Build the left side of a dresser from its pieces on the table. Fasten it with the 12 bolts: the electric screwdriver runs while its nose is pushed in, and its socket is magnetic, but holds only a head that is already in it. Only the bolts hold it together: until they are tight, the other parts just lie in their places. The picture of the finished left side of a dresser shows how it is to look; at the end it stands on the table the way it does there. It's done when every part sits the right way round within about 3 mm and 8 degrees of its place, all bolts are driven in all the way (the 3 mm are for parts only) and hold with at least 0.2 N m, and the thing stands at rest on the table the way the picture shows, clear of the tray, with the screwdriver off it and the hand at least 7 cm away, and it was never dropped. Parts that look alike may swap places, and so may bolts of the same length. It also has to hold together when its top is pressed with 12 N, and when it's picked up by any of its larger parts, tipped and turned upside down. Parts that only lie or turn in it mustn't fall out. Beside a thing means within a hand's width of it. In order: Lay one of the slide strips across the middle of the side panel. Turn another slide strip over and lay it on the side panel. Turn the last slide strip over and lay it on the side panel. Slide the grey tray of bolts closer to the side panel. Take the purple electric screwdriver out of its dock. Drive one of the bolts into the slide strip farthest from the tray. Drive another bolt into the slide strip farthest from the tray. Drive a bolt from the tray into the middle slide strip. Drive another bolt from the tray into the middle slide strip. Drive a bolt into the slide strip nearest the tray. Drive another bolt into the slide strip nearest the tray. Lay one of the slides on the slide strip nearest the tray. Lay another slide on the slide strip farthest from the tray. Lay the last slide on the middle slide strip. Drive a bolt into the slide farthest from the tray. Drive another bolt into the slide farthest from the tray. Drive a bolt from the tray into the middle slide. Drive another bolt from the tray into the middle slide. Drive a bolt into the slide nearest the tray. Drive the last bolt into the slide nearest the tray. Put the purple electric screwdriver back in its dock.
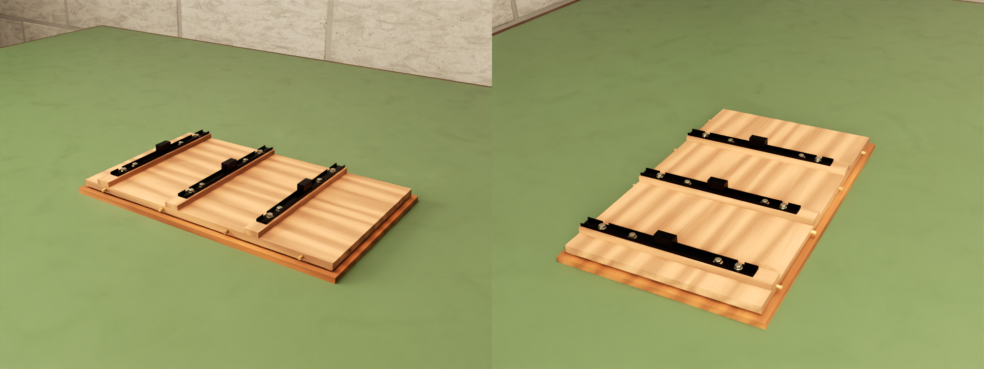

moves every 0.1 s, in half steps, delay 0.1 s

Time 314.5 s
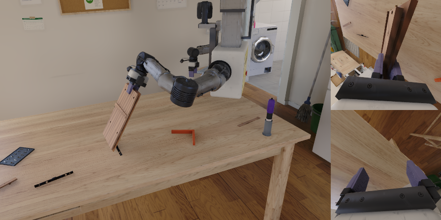C526 R545668750498600499534501594094e621619779 L444625550450582472574557536016e512603497

hold
hold
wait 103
L498496499
L494496495
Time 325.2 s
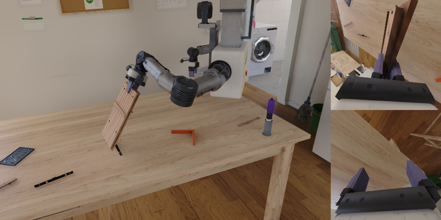C526 R545668750498600499534501594094e621619779 L444625550450582472574557536016e512603497

L488498486498502506500
L479498471495504509500
L470498457494506511500
L461500446496508512500
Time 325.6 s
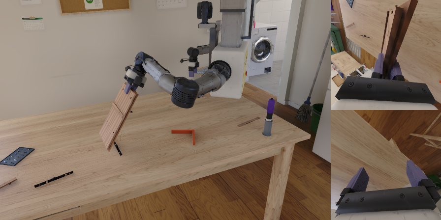C526 R545668750498600499534501594094e621619779 L441625545447580472573560533016e514606495

L455502440495510514500
L452502435493510512500
L448504429493508512500
L444504426496508512500
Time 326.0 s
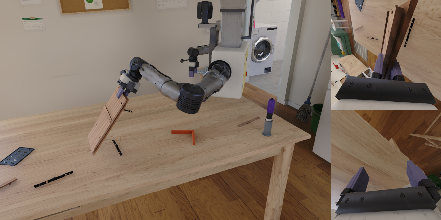C526 R545668750498600499534501594094e621619779 L430626533439575474570567526016e519611492

L439502425497510508500
L435500424498510506500
L434502426498508506500
L435504427497508508500
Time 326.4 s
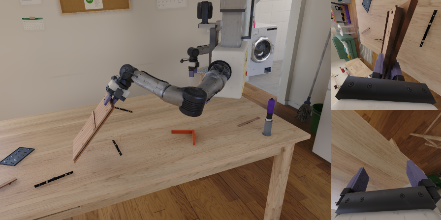C526 R545668750498600499534501594094e621619779 L417627517434572478569570520016e520612492

L437504428495508506500
L437502428498508506500e477480513
L437502428498508506500
L439504425497508508500
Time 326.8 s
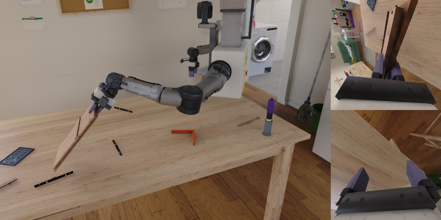C526 R545668750498600499534501594094e621618779 L403629501431570482568571514016e515608494

L442512422498508506500
L443508433498508506500
L445504447498506506500e448478538
Re500504500 L457500464
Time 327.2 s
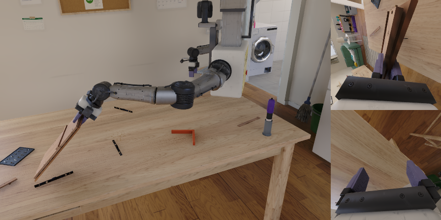C526 R545668750498600499534501594094e621619779 L391632486428568487568573509016e505605501

L472494471496500505500e469492524
Re500492500 L485498486
hold
hold
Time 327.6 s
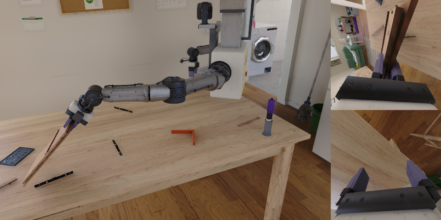C526 R545668750498600499534501594094e621619779 L387633481428568486568573508016e501603504

hold
hold
L497496500501500506500
hold
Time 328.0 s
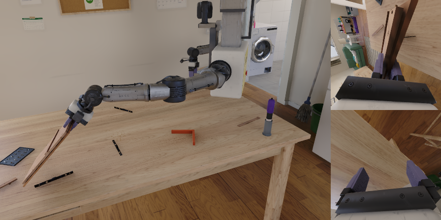C526 R545668750498600499534501594094e621619779 L386633482428568487567574508016e501603504

L498496499
hold
hold
hold
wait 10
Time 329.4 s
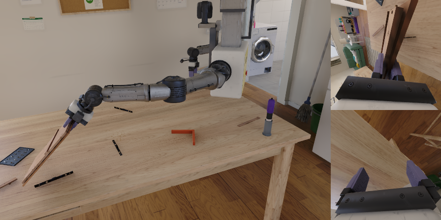C526 R545668750498600499534501594094e621619779 L386633482427567487567574508016e502603504

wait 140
L498498499
L496500499500500503500
L491506498500500500500
L487512497
L482516496501500498500
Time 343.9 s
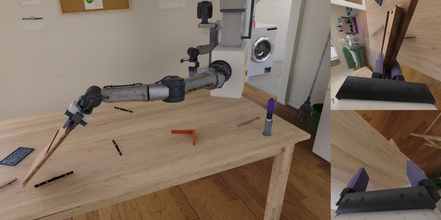C526 R545668750498600499534501594094e621619779 L385635482428568487568573508016e499603506

L481522495500500497500
L480522497500500497500
L482522496500500497500
L490516497
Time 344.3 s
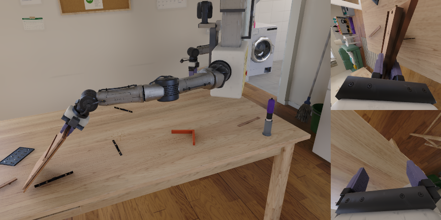C526 R545668750498600499534501594094e621619779 L381640481431572488571570508016e492605512

L498508496498500499500
L511504496
L527502498
L545500497500504497500
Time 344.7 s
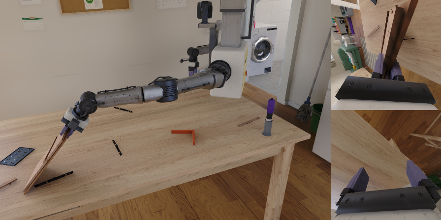C526 R545668750498600499534501594094e621619779 L383642481431571488571570509016e495606509

L559496493498510496500
L568496487498514496500
L576494481501516496500
L584494479501516496500
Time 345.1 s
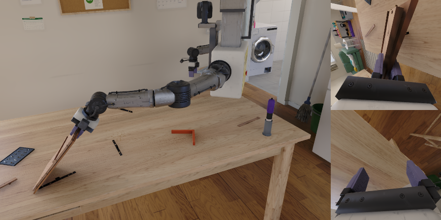C526 R545668750498600499534502594094e621619779 L397641479431573494573569502016e510608497

L591494484499510494500
L592494496
L592496508501494496500
L592494518501488496500
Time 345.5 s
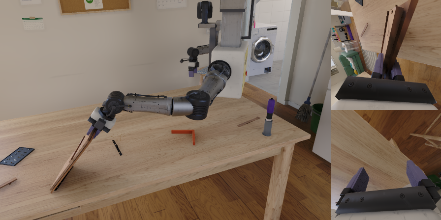C526 R545668750498600499534502594094e621619779 L416640478433574495574567501016e529618488

L589492526501486496500
L588490528502488494500e563540488
L590490524502492494500
L593492517502498494500
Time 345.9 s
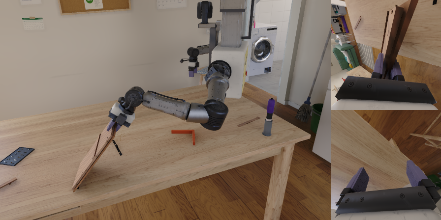C526 R545668750498600499534502594094e621619779 L436638483436576488576565508015e544627485

L592492506502504494500e561538499
L591492497502508494500
L589492493502510494500
L581492490501512496500e552528505
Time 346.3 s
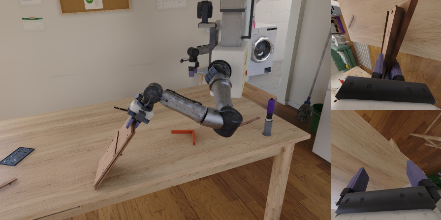C526 R545668750498600499534501594094e621619779 L456637483439579492579562505016e559635485

L571492490499510494500
L564492489498510496500
L559494490498508496500e532514507
L547496491500506497500
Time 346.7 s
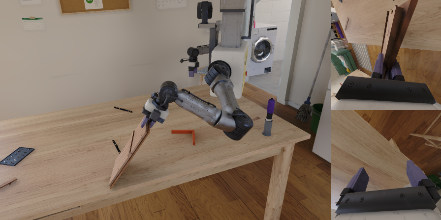C526 R545668750498600499534501594094e621619779 L470636481441580496581559500016e568640487

L534496496500506497500
L520494498
L503490500
L487482500
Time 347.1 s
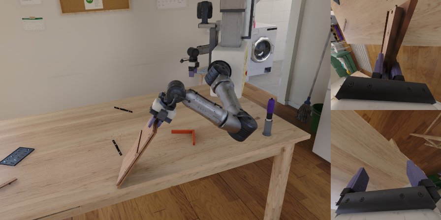C526 R545668750498600499534501594094e621619779 L475635481442581498581558498016e571641487

L473468499500500500500
L466460499
L464460500
L469466501e461484495
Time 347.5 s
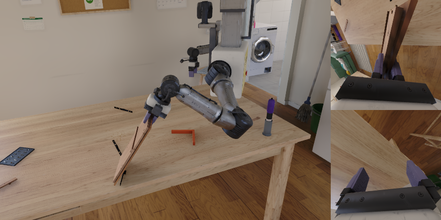C526 R545668750498600499534502594094e621619779 L468628481443582498582557498016e563635485

L479474501
L486482502
hold
hold
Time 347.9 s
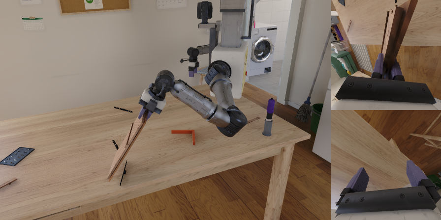C526 R545668750498600499534501594094e621619779 L465625481443582498582557498016e559633485

hold
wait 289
R500492500 L500488500
R499480502 L501476498
R497462500 L498458496
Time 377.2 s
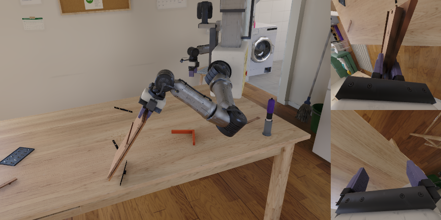C526 R545666750498600499534501594094e621618779 L465623481443582498582557498016e558632485

R500446497 L496442495
R500444497 L495438496
R498450499 L497446500
R498468499 L500464500e479492501
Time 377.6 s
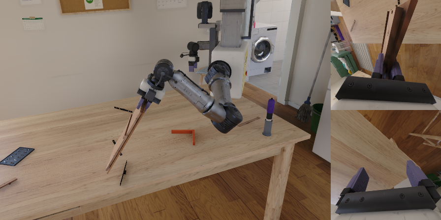C526 R545655750498600499534501594094e620618779 L465612481443582498582557498016e553627484

R500486500 L502482501
hold
L501498498
R500500497
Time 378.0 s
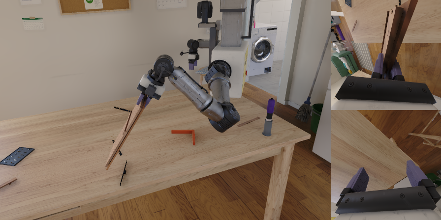C526 R545653750498600499534501594094e620618779 L465610481443582498582557498016e551627484

hold
R498500499
hold
hold
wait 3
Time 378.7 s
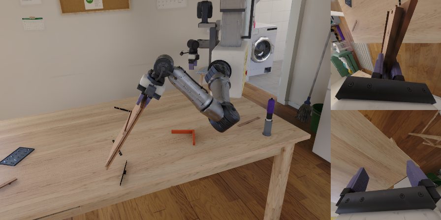C526 R545653750498600499534501594094e620618779 L465610481443582498582557498016e551627484

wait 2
B499500498
B497503490
B494508476
B490512462
B485515450
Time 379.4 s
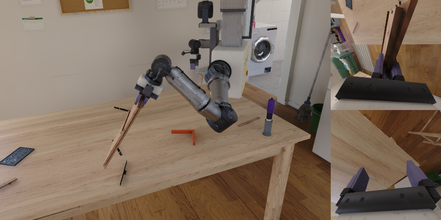C526 R552653750498600499539501592094e631618773 L459610484443582500582557494016e543627483

B482518440
B479520432
B476520427
B475520425
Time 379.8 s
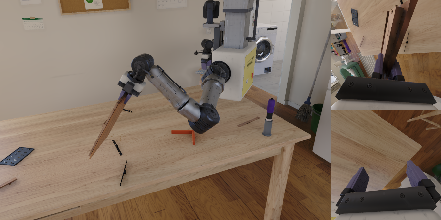C526 R579653744498600499555502583094e663618751 L439610500444582511579557479016e521627484

B474518426
B474515429
B476513435
B479510444
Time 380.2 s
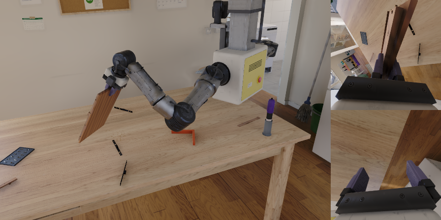C526 R613653731498600500572502569094e695618721 L423610524448582523573557462016e500627490

B482507454
B487505467
B493503481
hold
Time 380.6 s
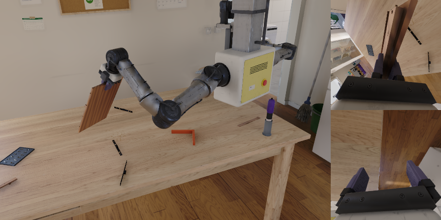C526 R631653721498600500580502560094e710618704 L417610539451582529568557453016e491627495

hold
hold
hold
hold
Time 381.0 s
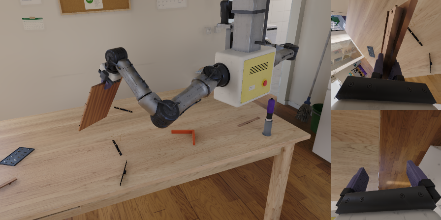C526 R631653721498600500580501560094e709618705 L417610540451582529568557453016e491627496

hold
hold
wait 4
L500498500
R500508500e500508500 L500506500
